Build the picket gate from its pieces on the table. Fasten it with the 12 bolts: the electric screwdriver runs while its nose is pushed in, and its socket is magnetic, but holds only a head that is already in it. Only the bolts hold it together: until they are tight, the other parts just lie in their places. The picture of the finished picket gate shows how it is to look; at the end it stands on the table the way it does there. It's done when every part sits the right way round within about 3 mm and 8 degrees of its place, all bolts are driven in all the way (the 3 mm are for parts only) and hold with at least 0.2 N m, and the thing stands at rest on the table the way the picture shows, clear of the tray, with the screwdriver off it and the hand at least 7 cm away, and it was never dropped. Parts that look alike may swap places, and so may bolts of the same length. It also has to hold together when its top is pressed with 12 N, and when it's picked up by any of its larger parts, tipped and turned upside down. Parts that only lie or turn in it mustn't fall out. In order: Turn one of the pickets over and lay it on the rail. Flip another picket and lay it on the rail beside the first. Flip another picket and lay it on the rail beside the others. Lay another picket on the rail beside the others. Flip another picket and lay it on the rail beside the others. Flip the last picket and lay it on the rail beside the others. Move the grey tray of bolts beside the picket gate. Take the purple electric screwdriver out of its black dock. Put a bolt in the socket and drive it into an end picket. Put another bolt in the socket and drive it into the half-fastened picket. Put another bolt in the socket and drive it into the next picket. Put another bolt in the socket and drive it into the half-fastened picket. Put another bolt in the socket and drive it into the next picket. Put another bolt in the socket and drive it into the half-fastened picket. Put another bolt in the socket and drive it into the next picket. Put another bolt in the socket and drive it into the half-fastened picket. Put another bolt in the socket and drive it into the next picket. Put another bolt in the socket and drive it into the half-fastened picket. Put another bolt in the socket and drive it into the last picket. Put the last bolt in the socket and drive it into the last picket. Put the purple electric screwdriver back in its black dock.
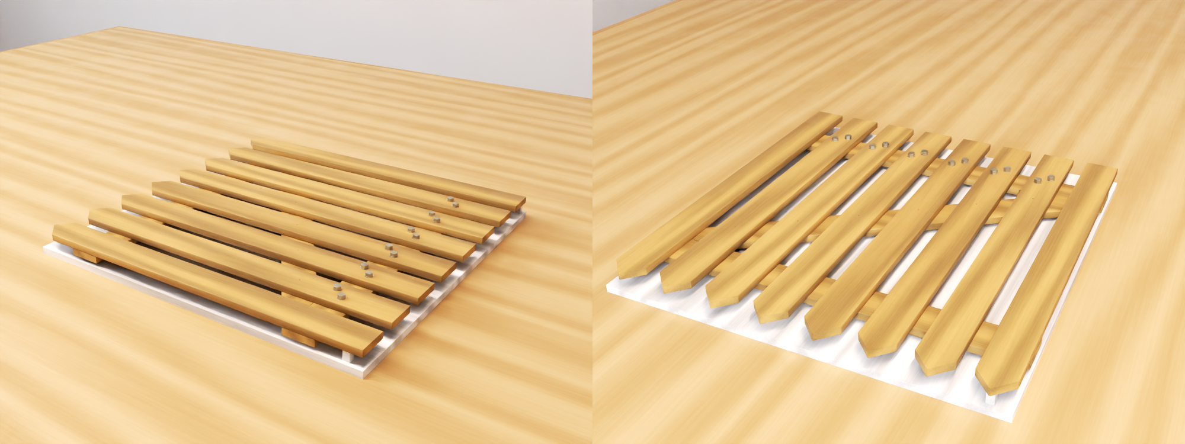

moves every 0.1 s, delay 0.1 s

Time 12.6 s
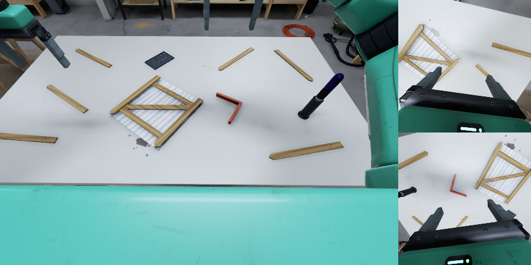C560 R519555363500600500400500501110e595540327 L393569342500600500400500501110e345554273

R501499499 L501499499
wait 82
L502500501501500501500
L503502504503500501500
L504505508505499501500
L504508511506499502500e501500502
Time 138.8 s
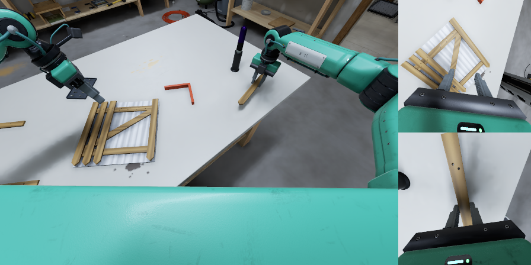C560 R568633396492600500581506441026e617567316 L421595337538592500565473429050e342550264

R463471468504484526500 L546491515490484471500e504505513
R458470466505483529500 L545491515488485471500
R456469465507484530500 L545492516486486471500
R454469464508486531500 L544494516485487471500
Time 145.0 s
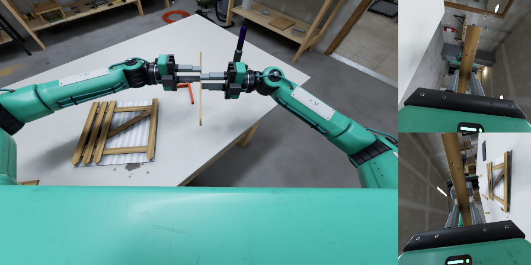C560 R499586346400500500500600500026e626606290 L501586355600500500500400500026e369578304

hold
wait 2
R501499499
R504499499
R510499499 L498499499
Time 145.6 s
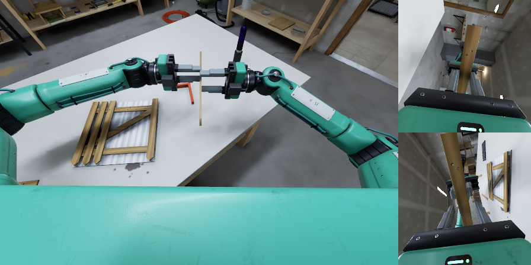C560 R500586346400500500500600500050e626605290 L501586355600500500500400500026e369578304

R519498499 L495499499
R528498498501500499500 L489500498
R535500497502500496500 L481503498
R537501496503500491500 L473506497
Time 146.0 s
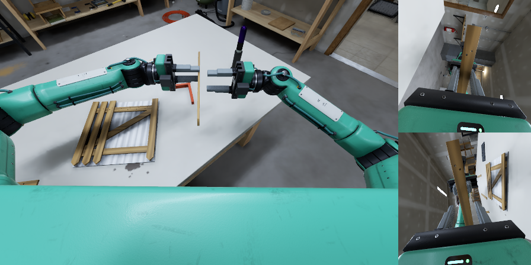C560 R507586346400501500501600500050e631604286 L498586355600500500500400500026e367578302

R535503496505499484500 L464511496499500500500e482498480
R532505495507498477500 L458516495499500501500
R530507494509497472500 L454520497499500502500
R530508494510496469500 L452523497498500506500
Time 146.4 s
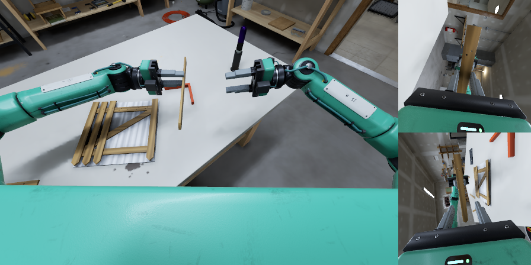C560 R522588345402522500522597507050e641592281 L484591354600500500500400501026e360578294

R530509494509495467500 L452525496498500512500
R532508493509494467500 L452528496499500518500
R534506492509492467500 L452530495499500523500
R538505492509490468500 L451531495499500527500
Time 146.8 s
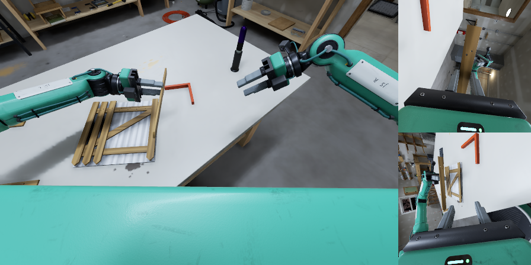C560 R535592343422563500561576522050e646576283 L464602353599516500516401503026e352572283

R542504491508488469500 L450529495499500530500e490469488
R547504490508486470500 L451527496499500531500
R550504490507483471500 L454524497499500532500
R552504489505481472500 L458523497499499533500
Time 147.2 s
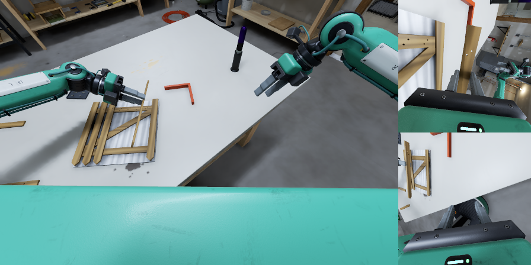C560 R552594340457590500582539542050e648567284 L443615351584554500554416505026e347560277

R553503489503480474500 L462520497499499534500
R553502489502480479500 L465518496500500534500
R552501489502479486500 L465517496500500535500
R550500488501479491500 L465516496500499534500e509483516
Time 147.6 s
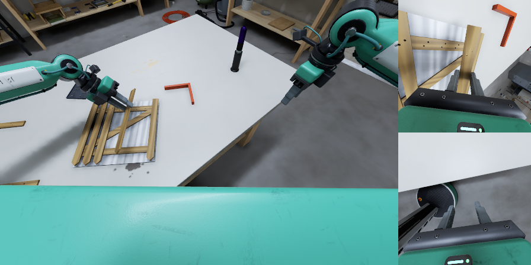C560 R575595336492600500576506565050e650562280 L426624350550586500586450506026e346553277

R546501489500481496500e515492466 L468515497500499531500
R538501491500485499500 L474515497500500525500
R526500494500490500500 L483516498500500517500
R515500496500494499500 L490514498500500510500
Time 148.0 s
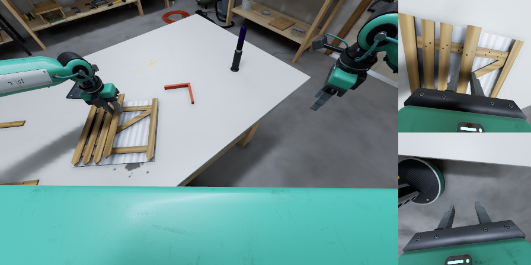C560 R593595332500600500556500583050e656558266 L413631349509600501599491508026e349547282

R506500498500497499500 L495510499500500505500
L498506499
hold
hold
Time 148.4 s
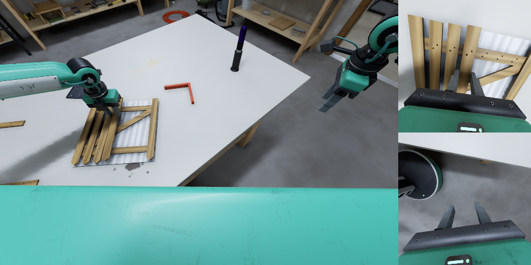C560 R598595331501600500551500586050e658558262 L410635349500600500600500508026e351548284

hold
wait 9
L500500499
L501501498
L501503498
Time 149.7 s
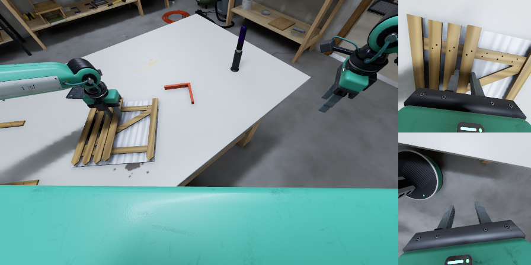C560 R598595331501600500551500586050e658558263 L410636349500600500600500508026e351548285

L501504499
L500505499
L500505499
L500504498
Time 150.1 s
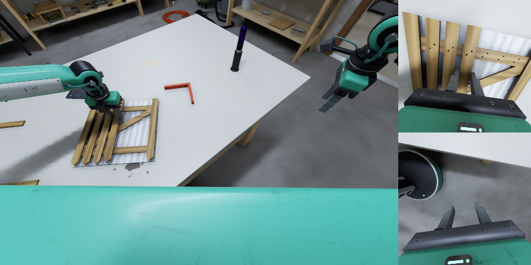C560 R598595331501600500551500586050e658558263 L410638349500600500600500508026e351548285

L500503498
L500502499
hold
hold
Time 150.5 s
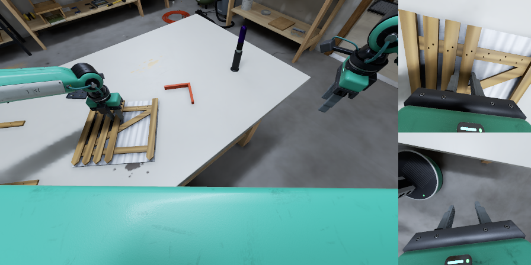C560 R598595331501600500551500586050e658558263 L410639349500600500600500508027e351549285

hold
hold
hold
hold
hold
L500500499
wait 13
L500499500500501500500
hold
hold
L499499499500501500503
hold
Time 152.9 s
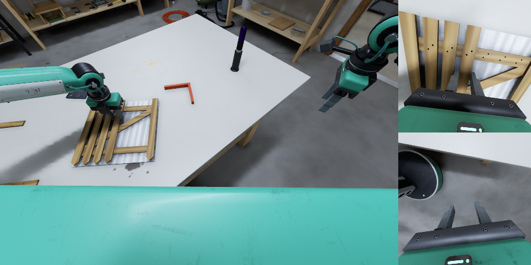C560 R598595331501600500551500586050e658558263 L410639349500600500600500507026e351549286

hold
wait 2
L500498499
L501497499
L500494499
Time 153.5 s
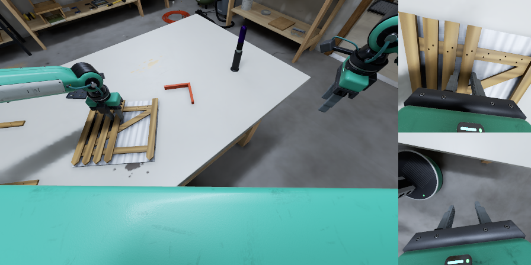C560 R598595331501600500551500586050e658558263 L410639349500600500600500506029e351549285

L500492499
L500488498
L500486498
L500487499e500493499
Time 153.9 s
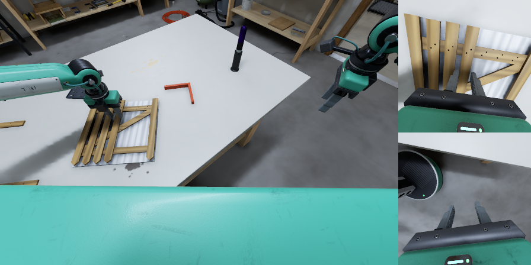C560 R598595331501600500551500586050e658558263 L410635348500600500600500506029e351548285

L500491500
hold
L500498499
hold
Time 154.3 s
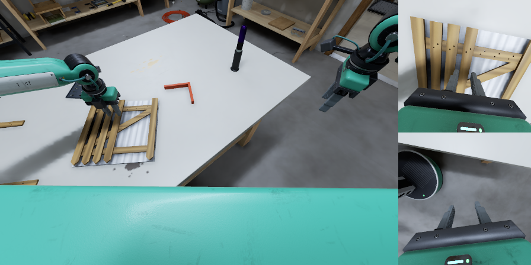C560 R598595331501600500551500586050e658558263 L410632348500600500600500506029e350546284

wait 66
L497499499500501500521
L491499499500503500500
L480498498501506500500
L466498498501511500500
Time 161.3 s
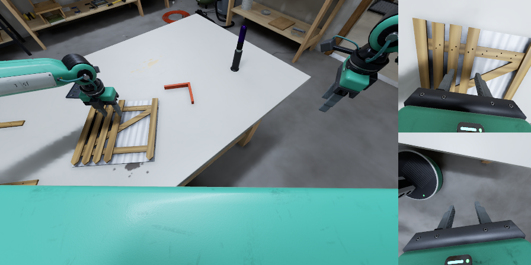C560 R597595331501600500551500586050e657558263 L408632348500600500600500503050e350546283

L454498497500515500500
L446498496500518500500
L442498495500520500500
L442498494500520500500e489503471
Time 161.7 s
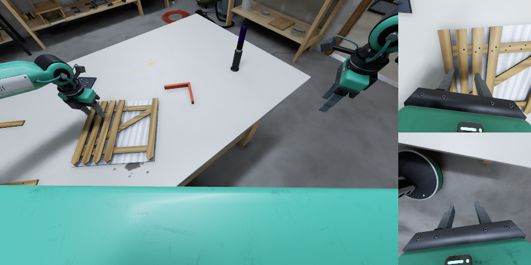C560 R598595331501600500551500586050e658558263 L388631347500600501598500481050e344548272

L444498495500520500500
L444497496500521500500
L444498496500521501500
R500499499 L445497497500520501500
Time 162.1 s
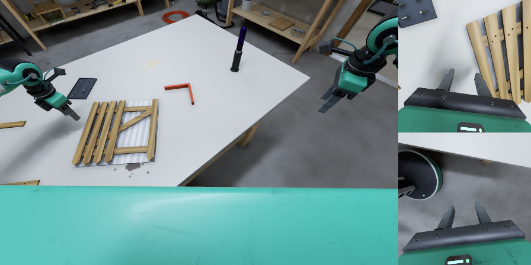C560 R598596331501600500551500586050e658558263 L364632346501600500588500453050e340551260

L444497496500520500500
L443497495500520500500
L442498495500520501500
L442499497500521501500
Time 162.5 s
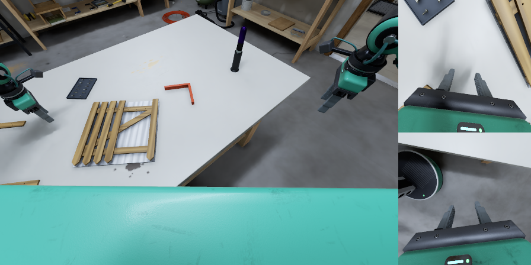C560 R598596331501600500551500586050e658558263 L340631344501600500571500429050e339553254

L443499497501521500500
L445498497501520500500
L445498496500520501500e503497513
Re499504502 L445497497500521501500
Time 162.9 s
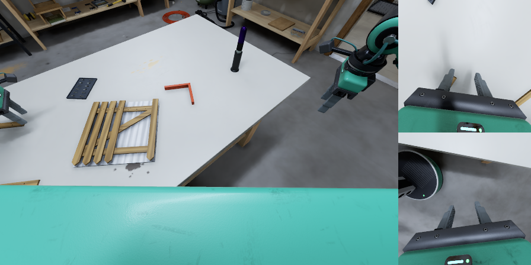C560 R598596331501600500551500586050e658558263 L316631343501600500547500412050e339554254

L446496497500520501500e506498522
L450497496500518501500
L460497497500515501500
L473499498500510501500
